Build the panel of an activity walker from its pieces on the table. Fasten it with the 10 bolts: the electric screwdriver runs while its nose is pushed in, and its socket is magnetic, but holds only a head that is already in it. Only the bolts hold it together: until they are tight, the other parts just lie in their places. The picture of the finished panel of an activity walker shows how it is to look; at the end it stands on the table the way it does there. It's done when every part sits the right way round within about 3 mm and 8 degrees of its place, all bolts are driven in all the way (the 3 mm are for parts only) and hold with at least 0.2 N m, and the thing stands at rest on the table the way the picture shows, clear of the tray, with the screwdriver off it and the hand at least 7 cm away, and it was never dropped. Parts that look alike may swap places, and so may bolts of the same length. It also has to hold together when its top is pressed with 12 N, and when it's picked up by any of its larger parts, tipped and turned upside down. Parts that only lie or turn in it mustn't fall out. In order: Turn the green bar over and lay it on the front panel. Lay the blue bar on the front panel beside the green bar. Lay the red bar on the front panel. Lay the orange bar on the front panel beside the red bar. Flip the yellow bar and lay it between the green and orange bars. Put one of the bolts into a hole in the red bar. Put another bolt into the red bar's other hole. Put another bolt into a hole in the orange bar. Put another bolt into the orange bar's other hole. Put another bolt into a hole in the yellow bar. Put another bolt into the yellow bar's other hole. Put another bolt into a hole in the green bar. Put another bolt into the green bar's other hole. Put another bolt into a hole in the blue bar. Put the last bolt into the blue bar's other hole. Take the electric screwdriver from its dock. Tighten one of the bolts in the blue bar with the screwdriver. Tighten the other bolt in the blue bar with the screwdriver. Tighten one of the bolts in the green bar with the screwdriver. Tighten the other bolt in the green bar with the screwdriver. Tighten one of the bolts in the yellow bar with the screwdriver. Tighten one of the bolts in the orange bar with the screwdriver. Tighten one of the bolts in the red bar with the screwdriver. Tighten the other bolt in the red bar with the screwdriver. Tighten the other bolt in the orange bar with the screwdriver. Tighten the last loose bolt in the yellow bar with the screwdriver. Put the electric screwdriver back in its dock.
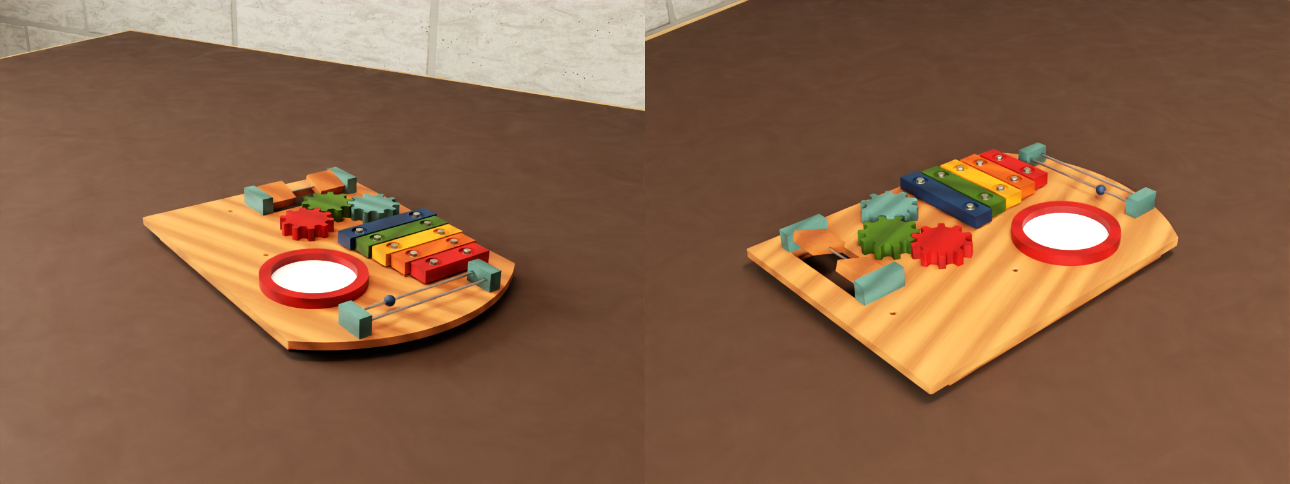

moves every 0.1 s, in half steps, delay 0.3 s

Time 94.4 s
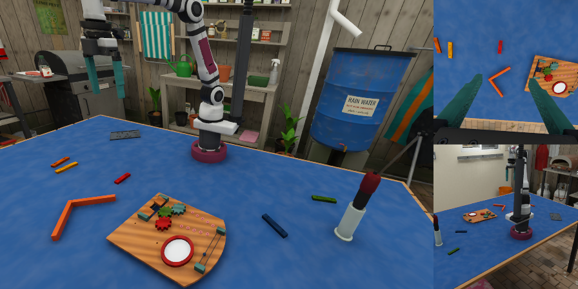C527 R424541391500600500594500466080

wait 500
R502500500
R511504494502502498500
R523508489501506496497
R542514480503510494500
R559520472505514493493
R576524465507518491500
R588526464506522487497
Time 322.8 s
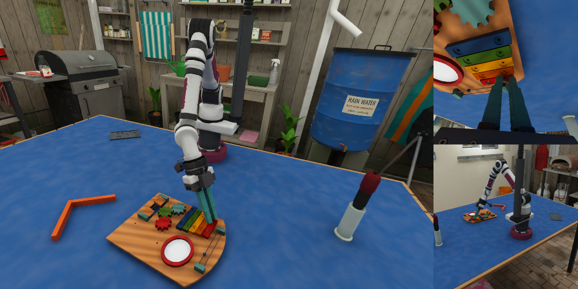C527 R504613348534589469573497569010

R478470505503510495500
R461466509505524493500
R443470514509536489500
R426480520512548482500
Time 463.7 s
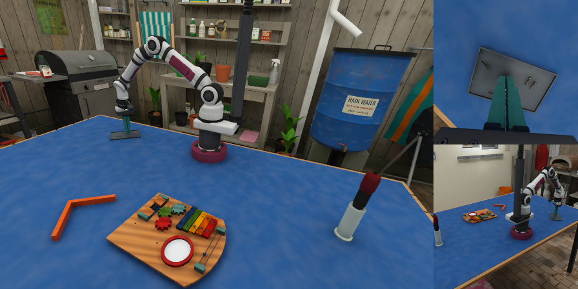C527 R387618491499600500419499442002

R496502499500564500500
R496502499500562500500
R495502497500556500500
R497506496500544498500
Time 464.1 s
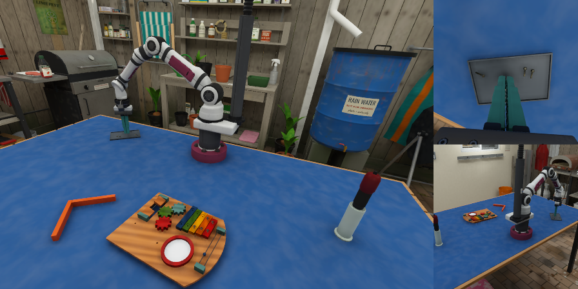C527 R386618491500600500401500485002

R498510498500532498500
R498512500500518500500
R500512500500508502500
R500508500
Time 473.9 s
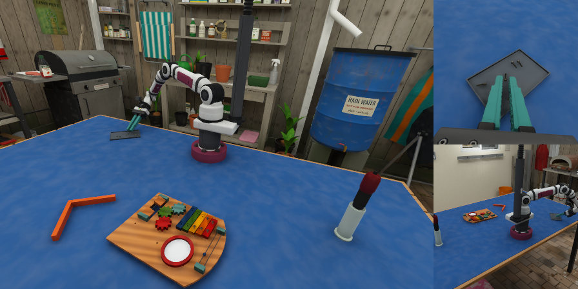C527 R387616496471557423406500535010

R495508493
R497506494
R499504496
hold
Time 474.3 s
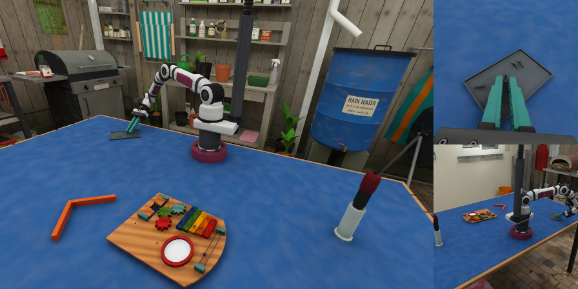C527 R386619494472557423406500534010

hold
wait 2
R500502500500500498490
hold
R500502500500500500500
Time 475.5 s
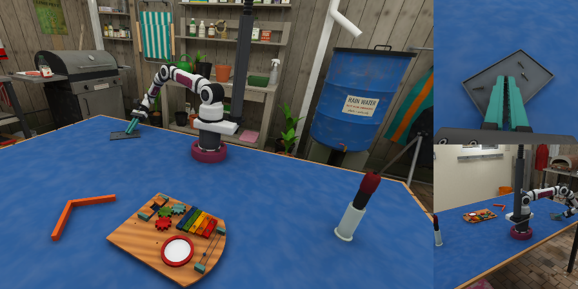C527 R385619493472557423406501534006

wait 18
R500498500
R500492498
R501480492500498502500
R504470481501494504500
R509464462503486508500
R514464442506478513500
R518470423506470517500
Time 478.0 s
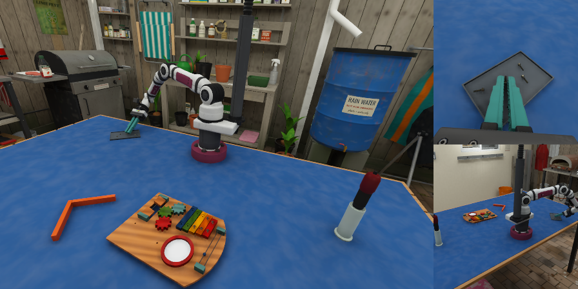C527 R385617492472557423406500534006

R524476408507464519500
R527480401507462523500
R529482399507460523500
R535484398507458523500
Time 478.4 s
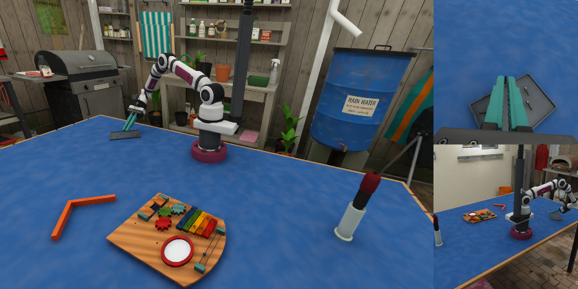C527 R388610480478558422403490520006

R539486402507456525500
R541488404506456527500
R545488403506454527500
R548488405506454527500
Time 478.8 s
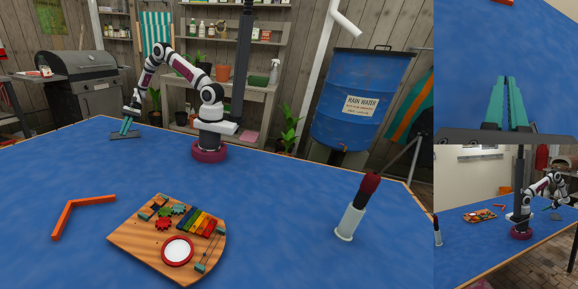C527 R395606459490561421404472491006

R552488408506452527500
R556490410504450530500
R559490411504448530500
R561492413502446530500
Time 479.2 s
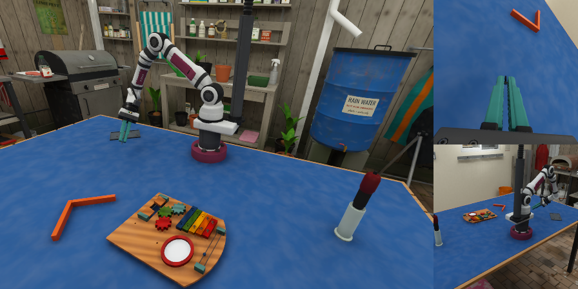C527 R404604438502565424421455459006

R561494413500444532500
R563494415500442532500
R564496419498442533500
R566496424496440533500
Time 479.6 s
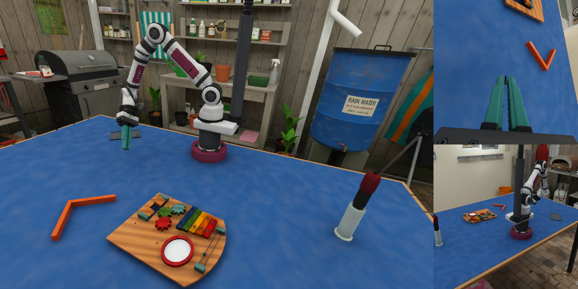C527 R417602418515570430453443432006

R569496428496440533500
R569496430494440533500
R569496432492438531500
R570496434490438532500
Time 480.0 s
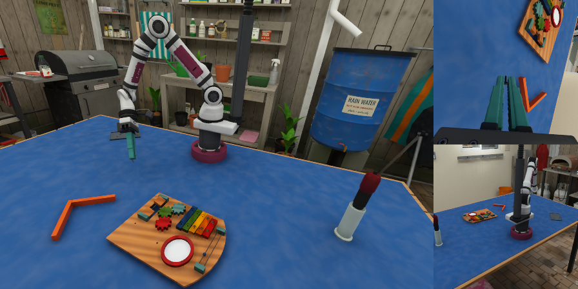C527 R431601401525576440501437422006

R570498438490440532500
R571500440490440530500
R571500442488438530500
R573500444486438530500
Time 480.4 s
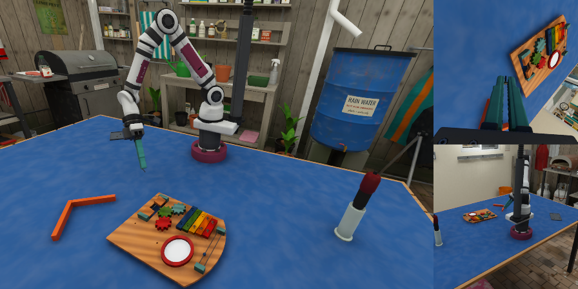C527 R446601386531581450550441436006

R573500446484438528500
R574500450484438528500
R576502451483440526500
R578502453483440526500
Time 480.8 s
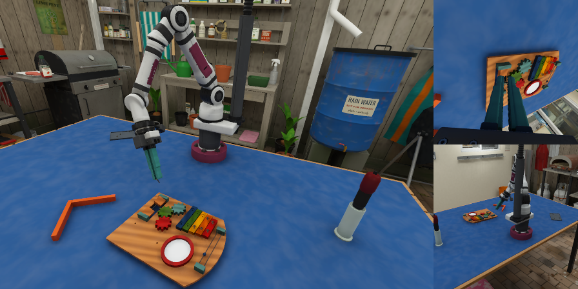C527 R462601374532585458584454471006

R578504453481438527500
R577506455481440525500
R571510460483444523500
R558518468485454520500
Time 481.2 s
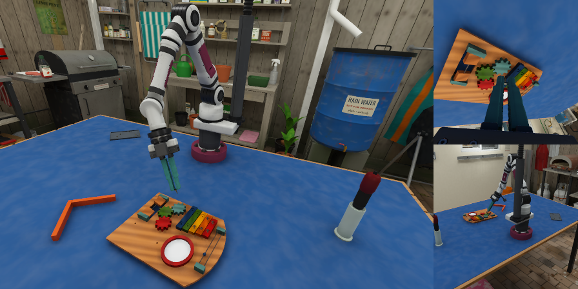C527 R478602363532588464595473517006

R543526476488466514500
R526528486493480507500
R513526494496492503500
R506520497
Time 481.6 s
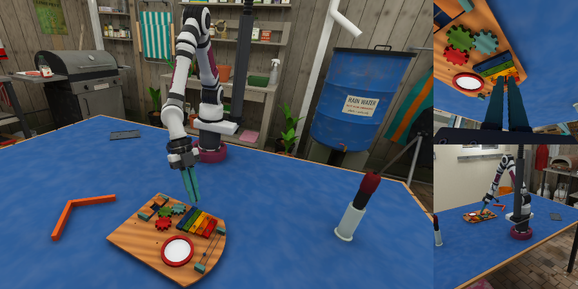C527 R493605355530589466583493556006

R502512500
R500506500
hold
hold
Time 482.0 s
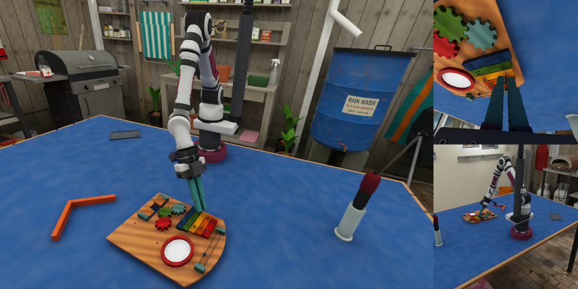C527 R497610353530589466577498563006

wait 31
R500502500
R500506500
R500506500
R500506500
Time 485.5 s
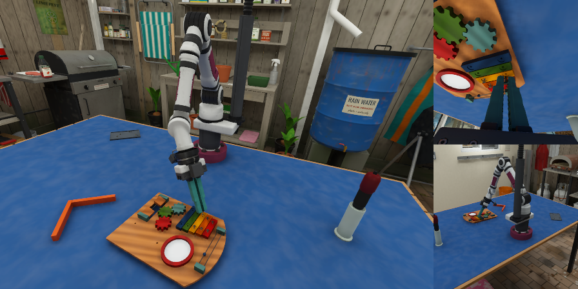C527 R497611353530589466577498563006

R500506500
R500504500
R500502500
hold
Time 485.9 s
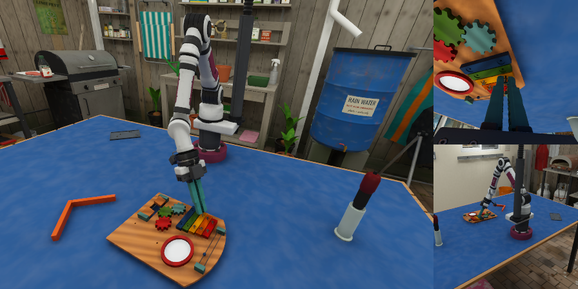C527 R497612353530589466577498563006

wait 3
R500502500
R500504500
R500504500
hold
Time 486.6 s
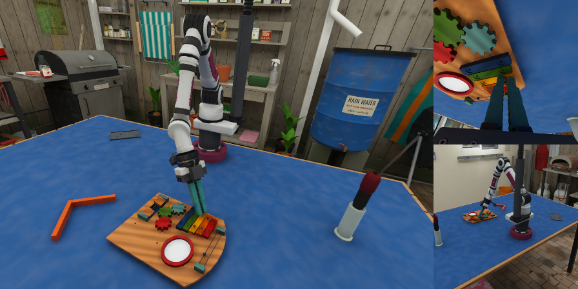C527 R497613353530589466577498563006

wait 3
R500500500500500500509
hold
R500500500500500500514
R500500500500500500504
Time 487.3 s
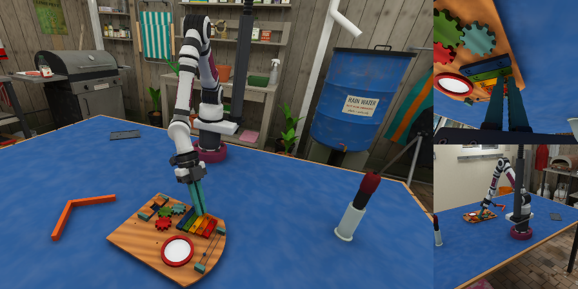C527 R497613353530589466577498563006

hold
hold
hold
hold
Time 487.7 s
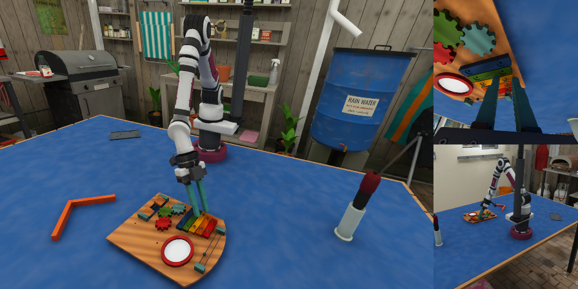C527 R497613353530589466578498563019

hold
hold
hold
hold
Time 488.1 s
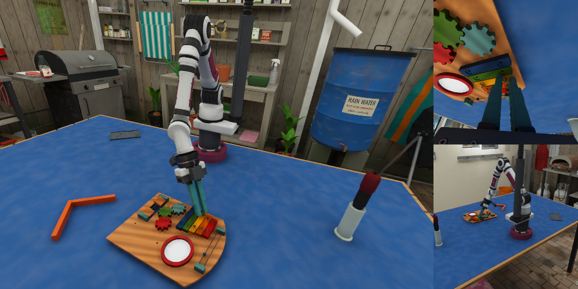C527 R497613353530589466577498563010

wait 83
R500496500
R498492502
R491480507502500502500
R484470512505500503500
R467468525509502505500
R446472536513504506500
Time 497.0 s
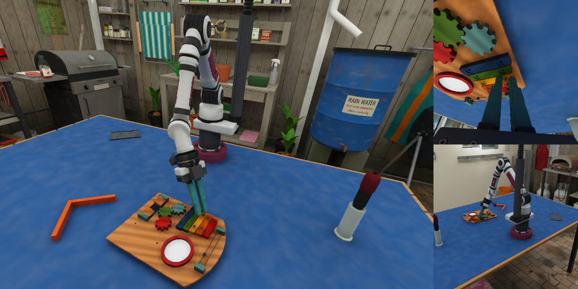C527 R496613354530589466578498563010

R428482548517504510500
R417492556524506513500
R412496563526506513500
R410496565526506515500
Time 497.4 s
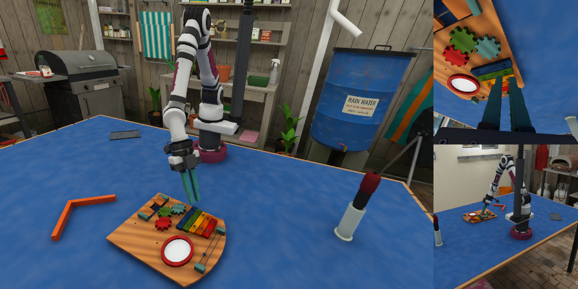C527 R489606359527592470578497562010

R410498567526508515500
R412500568526508515500
R413500570526506515500
R413500572526506515500
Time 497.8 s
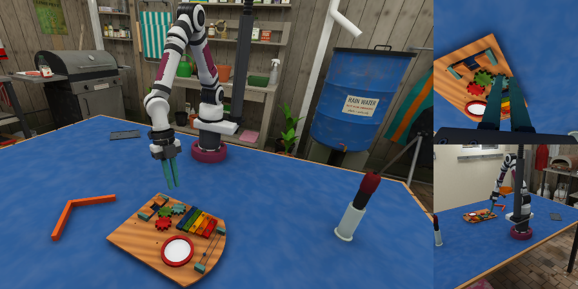C527 R471604372518597485581494558010

R415500574526506515500
R415500574524506515500
R416500578524506515500
R418500580526506515500
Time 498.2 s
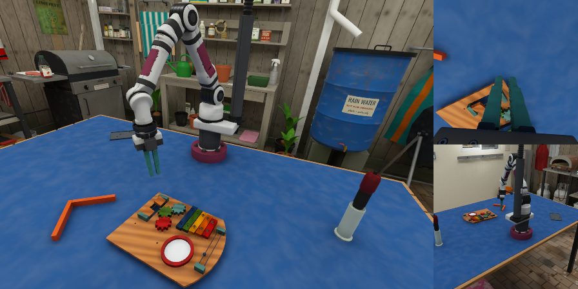C527 R452604387509600502585491552010

R420502580526506515500
R422504579526504515500
R424504581524504515500
R425506583524506515500
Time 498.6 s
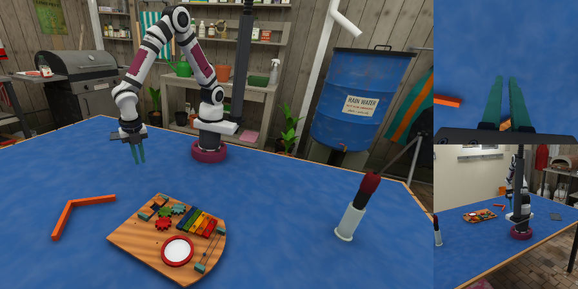C527 R434604403500598519588491547010

R427506585526506515500
R427506585526504515500
R429506586524504515500
R432506590524506515500
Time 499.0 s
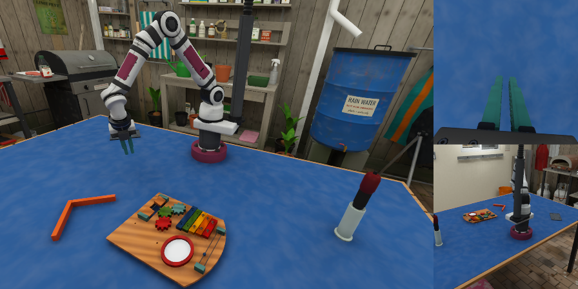C527 R417605421493593535591491541010

R434506590524506515500
R435508590524506515500
R437508589524504515500
R440510591526504513500
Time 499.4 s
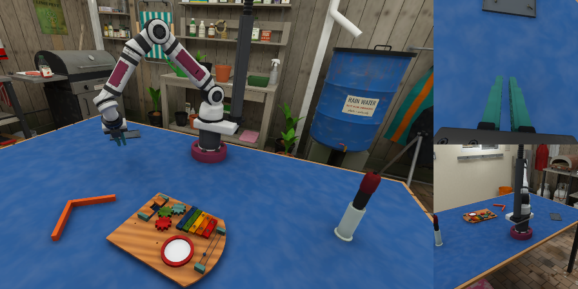C527 R402606440487585551593493536010

R442512591526504513500
R446514590524506515500
R453516581522504513500
R463520568517502510500
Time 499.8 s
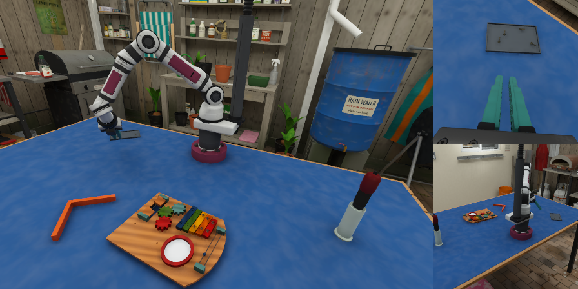C527 R388608460482573566595496530010

R474524548513502508500
R484524530509500507500
R494520515
R499516504
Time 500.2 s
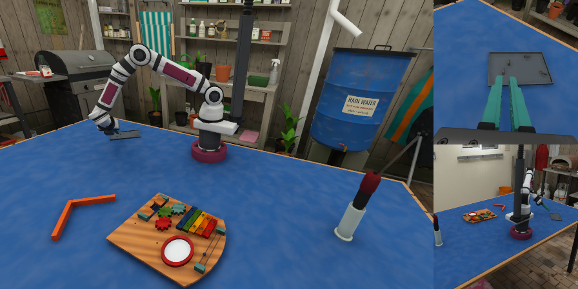C527 R378611477480561577597499526010

hold
R500502500500500500500
hold
hold
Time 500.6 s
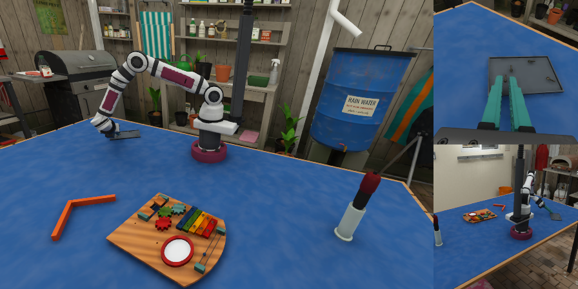C527 R376616481478557579597501526010

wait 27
R500504500
R499506504
R497508508500502500500
R497512510
R497512510
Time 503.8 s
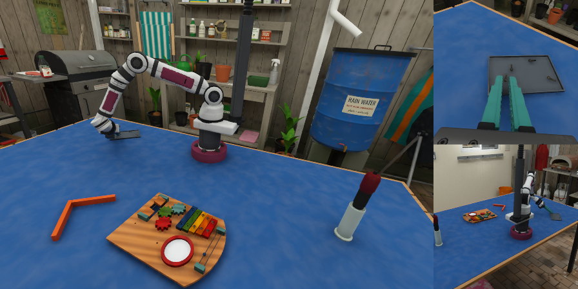C527 R376616481478557579597501526010

R497510510
R497508508
R499504506
R500502502500502500500
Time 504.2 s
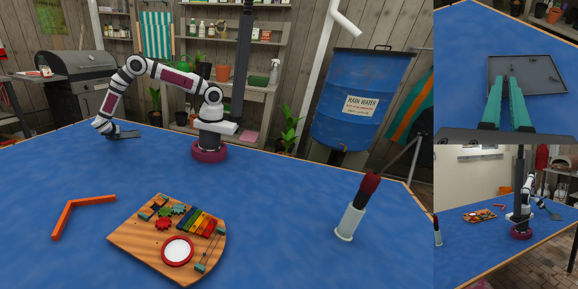C527 R376618483479557579597501525010

hold
R500502500500500500500
hold
hold
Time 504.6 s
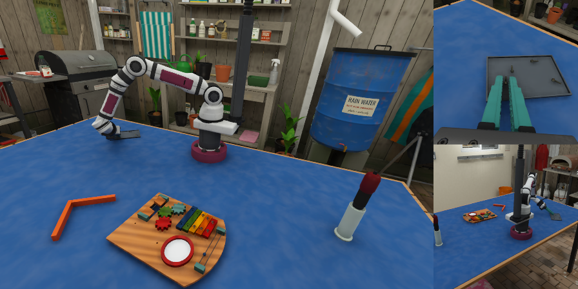C527 R375619485479557579597501524010

R502502500500500500490
hold
R500502500
hold
hold
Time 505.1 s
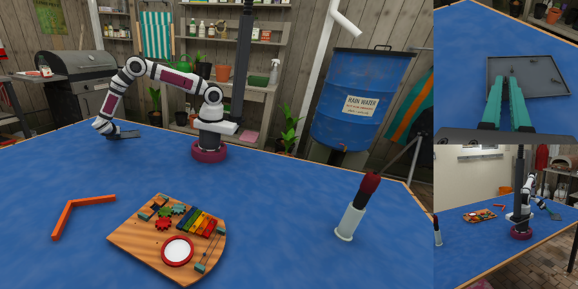C527 R375619485479557580597501524010

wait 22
R500500500
R500494500
R501484496
R506474485496500499500
R514466470494498497500
R524464452489498493500
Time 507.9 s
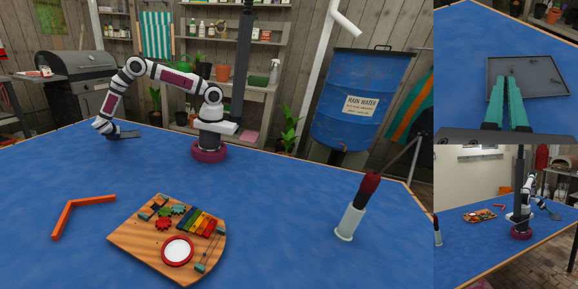C527 R375619485479557580597501524006

R531470433485498490500
R539478418480498489500
R548484407478498489500
R552488404478496487500
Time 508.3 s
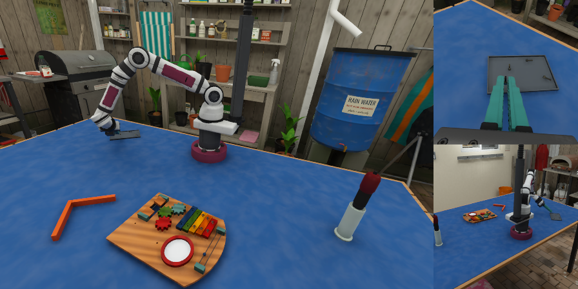C527 R378612478479561576597500526006

R552490406476496487500
R554490406476496487500
R556490406476498487500
R556492408476498485500
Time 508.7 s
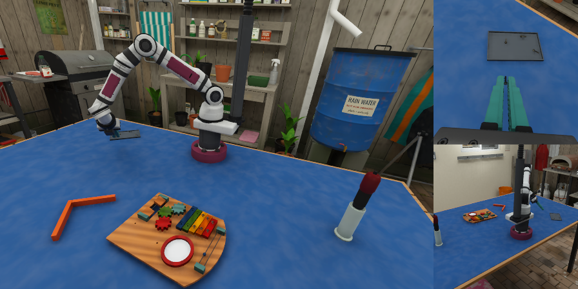C527 R388608459482573566596497529006

R558494407476496485500
R562494407476496487500
R564492408476496487500
R565492410476496487500
